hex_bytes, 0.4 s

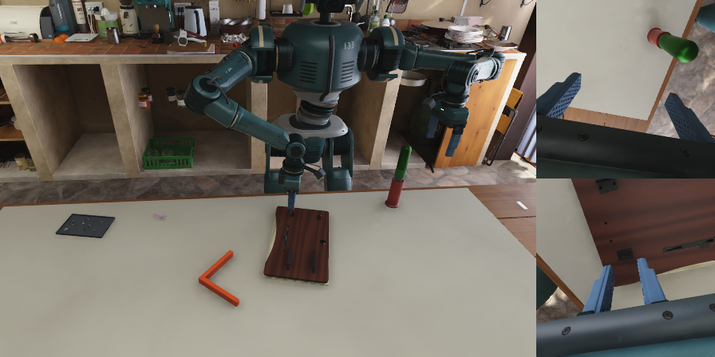R 94 717 945, 1 100 0, -15 0 -99, 31. L 523 495 959, 0 100 0, -9 0 100, 108. Base. Camera 1543, 1 55 83, 100 -2 0

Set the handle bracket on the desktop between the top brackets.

4FE86C7767F4802AC1A1380080080080080080005A800800800
